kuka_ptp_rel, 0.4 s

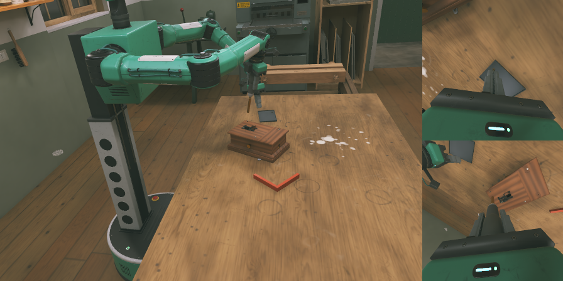R joints 89 11 -87 81 -77 84 29, 581 79 313, -18 22 -96, 62 -73 -29, 35. L joints 85 60 -115 97 -93 47 -103, 583 352 94, 16 -20 -97, -61 75 -26, 2. Torso joints 705. Base. Camera 738 -1306 801, -23 85 -48, 97 21 -10

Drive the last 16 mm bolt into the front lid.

R: PTP_REL {A1 -3.76, A2 -3.83, A3 8.65, A4 -19.52, A5 12.53, A6 4.51, A7 -14.56}
R: GRIP(25.5)
L: PTP_REL {A1 1.40, A2 2.78, A3 1.61, A4 8.56, A5 -4.29, A6 -5.03, A7 35.96}
L: GRIP(0.3)
SET_torso({t1 -5.0})
